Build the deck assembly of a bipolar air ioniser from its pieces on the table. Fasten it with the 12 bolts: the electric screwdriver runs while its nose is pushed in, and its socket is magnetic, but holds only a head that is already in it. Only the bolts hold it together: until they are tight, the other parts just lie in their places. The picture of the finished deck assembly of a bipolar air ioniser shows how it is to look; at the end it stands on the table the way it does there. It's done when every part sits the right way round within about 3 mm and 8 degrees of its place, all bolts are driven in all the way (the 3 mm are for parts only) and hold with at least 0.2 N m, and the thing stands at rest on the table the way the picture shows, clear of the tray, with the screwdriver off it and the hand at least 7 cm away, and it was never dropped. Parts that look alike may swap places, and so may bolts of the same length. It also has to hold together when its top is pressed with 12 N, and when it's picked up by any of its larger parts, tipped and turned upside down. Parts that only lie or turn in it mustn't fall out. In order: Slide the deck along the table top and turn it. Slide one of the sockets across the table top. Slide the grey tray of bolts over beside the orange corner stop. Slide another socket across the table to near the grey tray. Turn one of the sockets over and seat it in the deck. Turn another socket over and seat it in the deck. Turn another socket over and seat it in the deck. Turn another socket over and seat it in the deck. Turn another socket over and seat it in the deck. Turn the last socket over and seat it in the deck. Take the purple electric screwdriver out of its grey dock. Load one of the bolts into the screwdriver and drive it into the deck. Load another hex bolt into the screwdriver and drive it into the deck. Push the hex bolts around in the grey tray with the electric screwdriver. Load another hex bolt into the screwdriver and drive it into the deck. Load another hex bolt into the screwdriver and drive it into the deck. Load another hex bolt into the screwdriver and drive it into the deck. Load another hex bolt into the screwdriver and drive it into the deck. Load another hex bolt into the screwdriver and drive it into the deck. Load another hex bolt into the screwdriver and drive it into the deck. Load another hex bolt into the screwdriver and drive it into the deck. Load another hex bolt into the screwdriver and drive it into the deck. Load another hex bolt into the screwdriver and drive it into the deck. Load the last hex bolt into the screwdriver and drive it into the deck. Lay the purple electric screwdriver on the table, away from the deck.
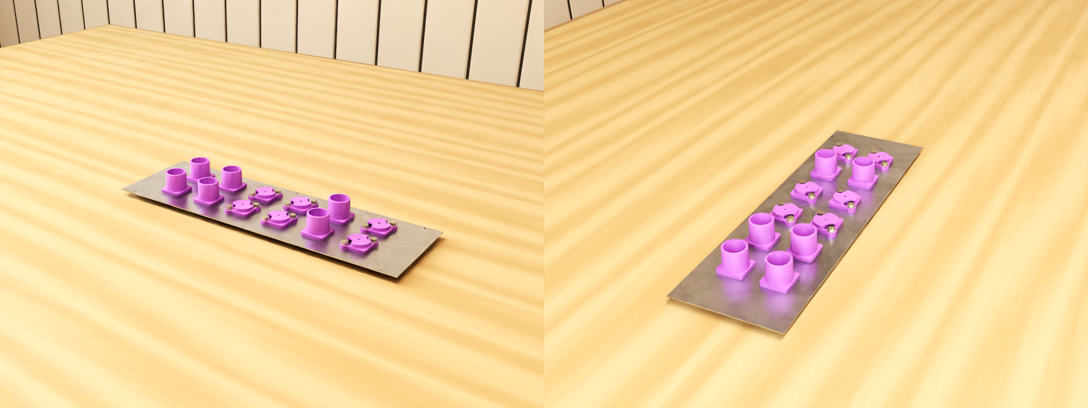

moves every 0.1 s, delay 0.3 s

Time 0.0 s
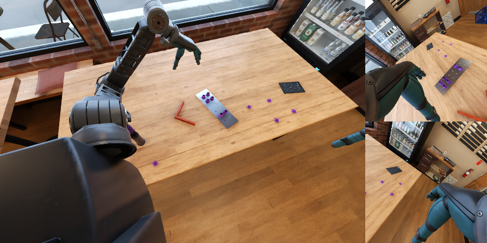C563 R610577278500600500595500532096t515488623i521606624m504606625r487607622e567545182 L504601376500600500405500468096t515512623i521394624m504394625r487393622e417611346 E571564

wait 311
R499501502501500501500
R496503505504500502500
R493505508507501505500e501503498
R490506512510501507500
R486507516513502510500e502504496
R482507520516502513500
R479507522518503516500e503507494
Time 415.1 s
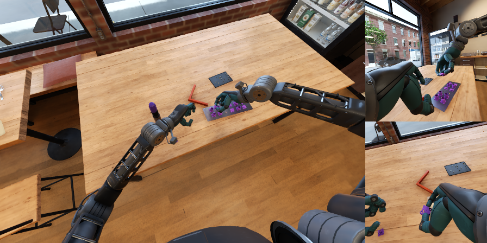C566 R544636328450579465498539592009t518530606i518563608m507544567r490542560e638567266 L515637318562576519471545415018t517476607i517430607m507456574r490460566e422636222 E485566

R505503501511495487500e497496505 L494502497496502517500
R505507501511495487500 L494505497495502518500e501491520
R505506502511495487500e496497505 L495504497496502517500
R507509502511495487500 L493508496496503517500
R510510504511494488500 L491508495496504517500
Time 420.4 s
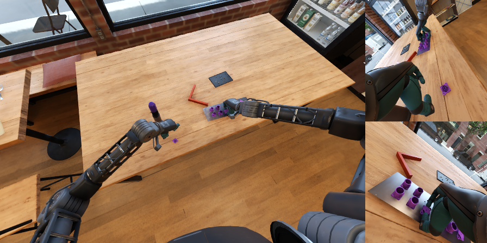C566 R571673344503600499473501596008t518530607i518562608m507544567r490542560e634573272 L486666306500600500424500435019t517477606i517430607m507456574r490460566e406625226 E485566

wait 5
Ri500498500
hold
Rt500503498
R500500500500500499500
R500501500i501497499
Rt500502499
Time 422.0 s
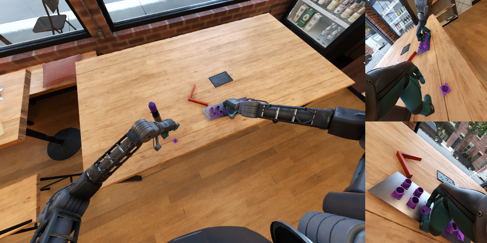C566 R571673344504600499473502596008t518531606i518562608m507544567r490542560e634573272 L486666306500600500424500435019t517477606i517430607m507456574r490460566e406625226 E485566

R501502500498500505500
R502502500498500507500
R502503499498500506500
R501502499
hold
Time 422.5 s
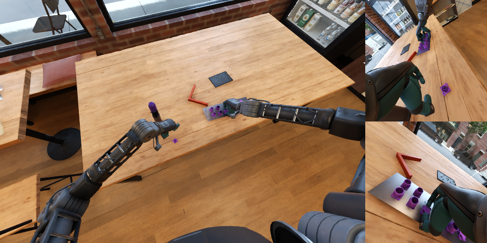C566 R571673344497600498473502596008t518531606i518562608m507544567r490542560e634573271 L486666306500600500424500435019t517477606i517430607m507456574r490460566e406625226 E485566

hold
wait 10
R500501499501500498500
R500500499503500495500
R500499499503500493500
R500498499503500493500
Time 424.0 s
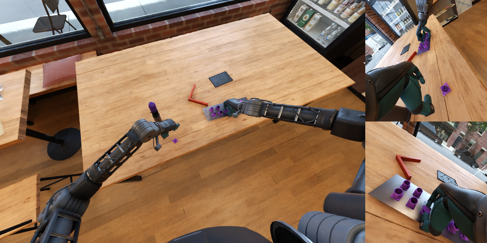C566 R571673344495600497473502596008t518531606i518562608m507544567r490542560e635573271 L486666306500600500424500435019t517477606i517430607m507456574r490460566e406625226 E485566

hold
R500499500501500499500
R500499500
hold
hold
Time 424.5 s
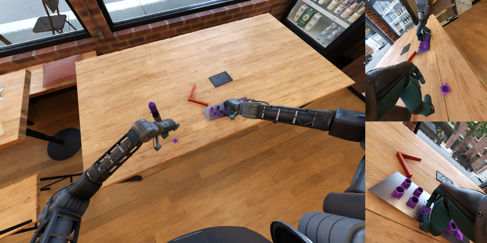C566 R571673344504600501473500596008t518531607i518562608m507544567r490542560e634573271 L486666306500600500424500435019t517477606i517430607m507456574r490460566e406625226 E485566

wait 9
R500501500498501500500
R499502500497501500500
R499502501
R499501500499500500500
R500501500499500502500
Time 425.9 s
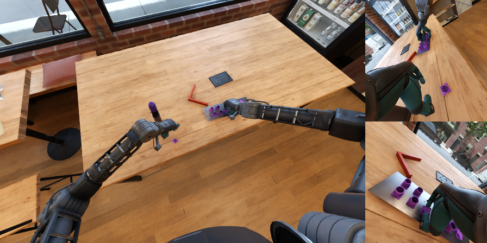C566 R571673344504600500474501597008t518531607i518562608m507544567r490542560e634573272 L486666306500600500424500435019t517477606i517430607m507456574r490460566e406625226 E485566

R500501500498500504500
R501501500498500506500
R501501500498500507500
R501501499499500505500
hold
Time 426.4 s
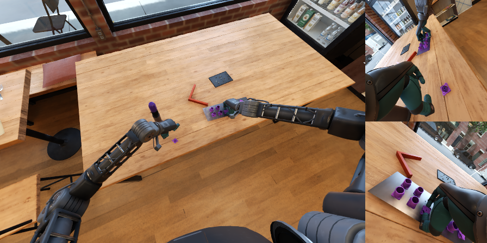C566 R571673344500600497474503596007t517531607i518562608m507544567r490542560e634573272 L486666306500600500424500435019t517477606i517430607m507456574r490460566e406625226 E485566

R500500500
hold
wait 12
R500500500498500502500
R501501500496501505500
R501501500497501505500t500501499i500498499
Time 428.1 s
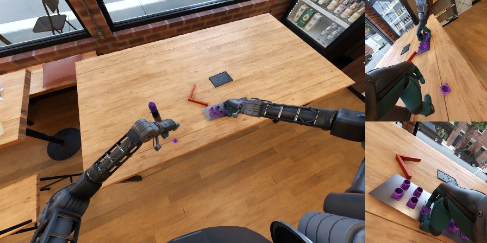C566 R571674344495600496474503596007t518531607i518562608m507544567r490542560e635573271 L486666306500600500424500435019t517477606i517430607m507456574r490460566e406625226 E485566

R500501500498501503500t501500500i500499500
R500500500t500498500i500502500 L503503494
Rt500495501i500504500 L509508485
R501496500t500498500i500502500 L513514479
R501489500t499497500i499503500 L513518480500501500500e502505489
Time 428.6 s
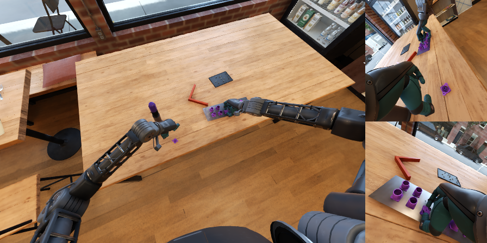C566 R571674344488599491475506597008t518531607i518562608m507544567r490542560e635573271 L486666306500600501424500435019t517477606i517430607m507456574r490460566e406625225 E485566

R502482501t499495500i499508500m500500502r500499502 L509518487
R505478503i499508499m500499505r500499504e509498488 L503516495
R507482502i500504499m500499505r500499505 L500511499e501502497
Rm500500504e504501493 L499505499
Rt500500499i500499500r500500502
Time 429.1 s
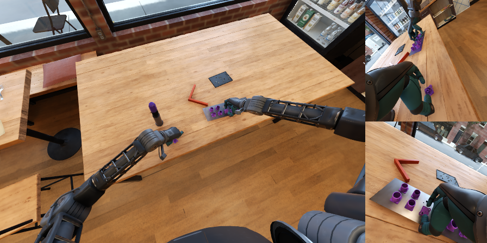C566 R572669344488599491475506597018t517524607i517570608m507544568r490541561e637571268 L492675298500600500424500435019t517477606i517430607m507456574r490460566e407629221 E485566

hold
Rm500500501r500500501
R500499500
hold
L500501500
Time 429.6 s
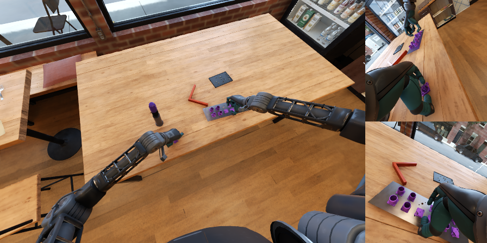C566 R573666344488599491475506597020t517522606i517571607m507544574r490541566e638572266 L491677297500600500424500435019t517477606i517430607m507456574r490460566e407629220 E485566

hold
Lt500495500i500504501
L500501500t500488500i501511501
Li501511501
R500500500 Lt501492500i501505500
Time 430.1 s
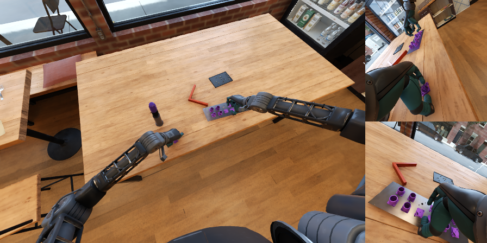C566 R573665344488599491475506597020t517522606i517571607m507544574r490540566e638572266 L491677297500600500424500435018t517476607i517430607m507456574r490460566e407629220 E485566

Lt500504499i500501499
Lt501502497i501504497m500500497r500500498
L500501499t500500497r500500497
Lt501496498i501505498m500500497r500500497
Li500504499m500500497r500500497
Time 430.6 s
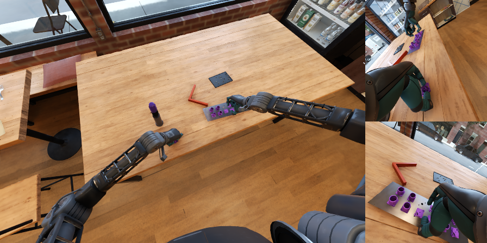C566 R573665344488599491475506597020t517522606i517571607m507544574r490540566e638572266 L491677297500600501424500435010t517471607i518436608m507456574r490460566e407629220 E485566

Lm500500497r500500497
Li501505499m500500497r500500497
Lt499498499i501505498m500500497r500500497e504504497
Lm500500497r500499497
Lm500500497
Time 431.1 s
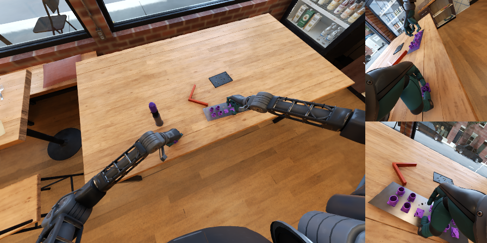C566 R573665344488599491475506597020t517522606i517571607m507544574r490540566e638572266 L491677297500600500424500435008t518470606i518438608m507456568r490460561e407629220 E485566

Lm500500497r500499498
Lm500499498r500499499
hold
Lr500499499
hold
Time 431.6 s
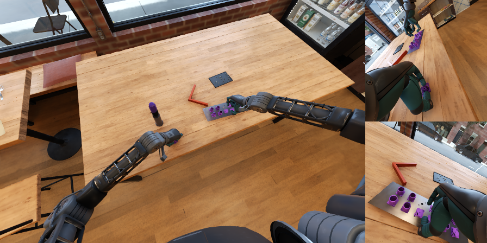C566 R573665344488599491475506597020t517522606i517571607m507544574r490540566e638572266 L491677297500600500424500435008t518470606i518438608m507456563r490458557e408630219 E485566

hold
Li501506498
hold
hold
hold
hold
hold
hold
hold
hold
Li501506497
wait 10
Lt499499499
hold
hold
L500501500
hold
hold
R499502500501499499500
R497508500504498495500
R494514499506496492500
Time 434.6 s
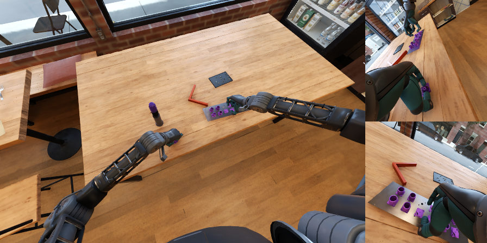C566 R573665344488599491475506597020t517522606i517571607m507544574r490540566e638572266 L491677297500600500424500435009t517470606i518438607m507455563r490457556e408630219 E485566

R493516499506496493500
R496515500504498495500
R498513500
R500509500
hold
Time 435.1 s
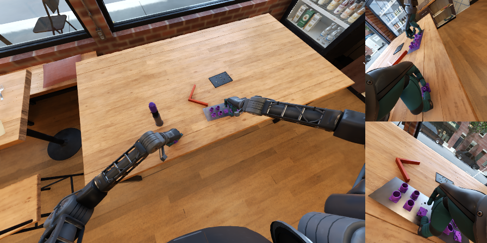C566 R571671344498600499470501595020t517522606i517571607m507544574r490540566e636574270 L492677297500600500424500435009t517470606i518438607m507455563r490457556e408630219 E485566

R500501500501500500500
hold
hold
hold
Rt500510500i501490500
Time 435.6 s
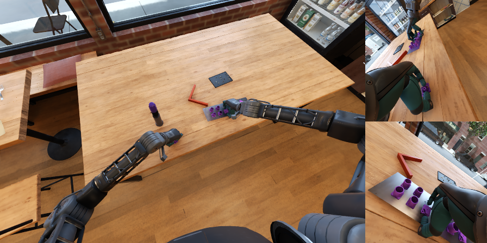C566 R571674344499600500470500595020t517522606i517571607m507544574r490540566e635576270 L492677297500600500424500435009t517470606i518438607m507455563r490457556e408630219 E485566

Rt500502500i500498500m500500499r500500499
Rt500502499i500498499m500500497r500500497
Rt500501499i500500499
Rm500500497r500500497
Rm500500497r500500497
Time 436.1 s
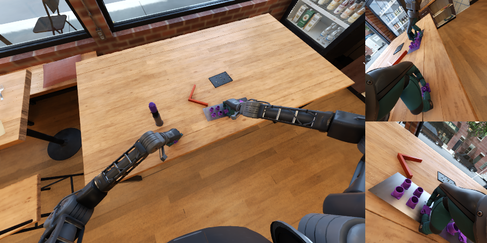C566 R571674344499600500470500595014t517527606i517567607m507544572r490541564e635576270 L492677297500600500424500435009t517470606i518438607m507455563r490457556e408630219 E485566

Rt500501500i500498500m500500497
Rt501501500r500501498
Rt501501500
Rt500502500i500498500m500500499
Rt500502500
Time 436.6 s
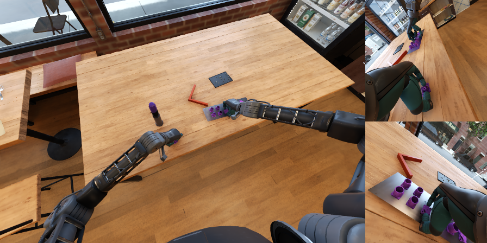C566 R571674344499600500470500595010t517529605i518565607m507544568r490541560e635576270 L492677297500600500424500435009t517470606i518438607m507455563r490457556e408630219 E485566

hold
Ri500498500
Rt500502500
hold
R500500500
R500494500
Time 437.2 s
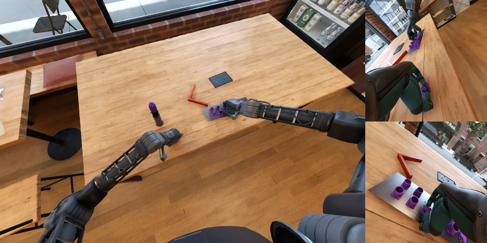C566 R571674345499600500470500595009t517530606i518564607m507544567r490542560e635576270 L492677297500600500424500435009t517470606i518438607m507455563r490457556e408630219 E485566

R500489500t501503499i501497499
R500490500
hold
Rt500503499
Ri500498499
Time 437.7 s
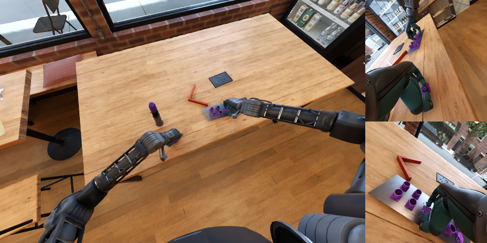C566 R571671345499600500470500595008t518530606i518564608m507544567r490542560e636574269 L492677297500600500424500435009t517470606i518438607m507455563r490457556e408630219 E485566

hold
hold
hold
Ri500498499
hold
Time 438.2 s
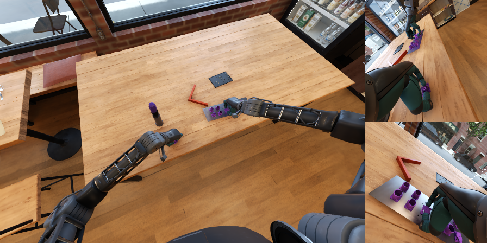C566 R571671344499600500470500595007t518531606i518563607m507544567r490542560e636574269 L492677297500600500424500435009t517470606i518438607m507455563r490457556e408630219 E485566

hold
hold
hold
hold
hold
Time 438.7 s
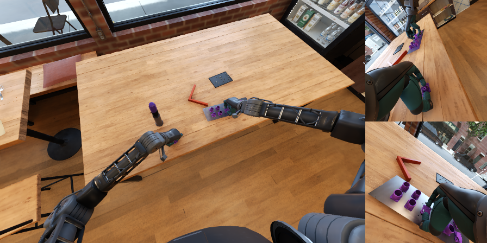C566 R571671344499600500470500595007t518531606i518563607m507544567r490542560e636574269 L492677297500600500424500435009t517470606i518438607m507455563r490457556e408630219 E485566

Lt500498500
hold
hold
hold
hold
hold
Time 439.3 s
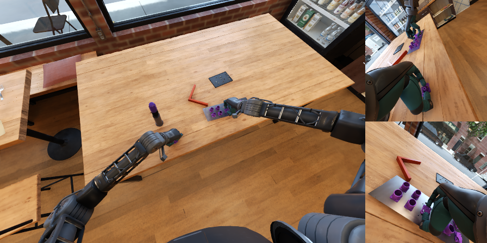C566 R571671344499600500470500595007t518532606i518563607m507544567r490542560e636574269 L491677297500600500424500435009t518470607i518438608m507455563r490457556e408630219 E485566

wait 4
Lt500498499
hold
R500501500
R500505498500501497500
R500509496500503495500i500498500
R500507497500502496500t500502499
hold
Rt500503499
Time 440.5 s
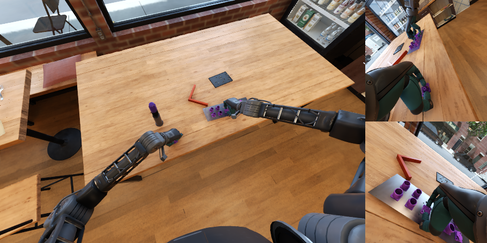C566 R571673344503600500472501596007t518532606i518563607m507544567r490542560e635575270 L491677297500600500424500435009t518470607i518438608m507455563r490457556e408630219 E485566

Ri500497499
hold
hold
hold
hold
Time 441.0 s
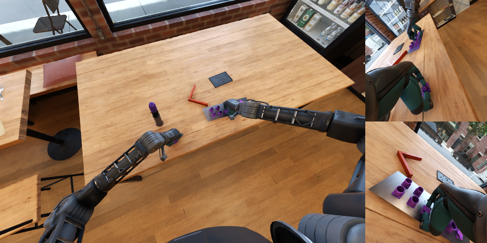C566 R571674343505600500473501596006t517532606i518562608m507544567r490542560e635576271 L491677297500600500424500435009t518470607i518438608m507455563r490457556e408630219 E485566

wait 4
Lt499499499
hold
R500501500499501500500
R500502501499502500500
hold
R500501500
R500501499499500502500
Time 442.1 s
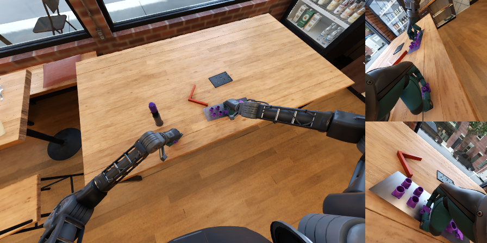C566 R571674343505600499474502596006t517532606i518562607m507544567r490542560e634576271 L492677297500600500424500435009t517470606i518438608m507455563r490457556e408630219 E485566

R501501499499500504500
R502501500498500506500
R501501500498500507500
R501501500499500505500
hold
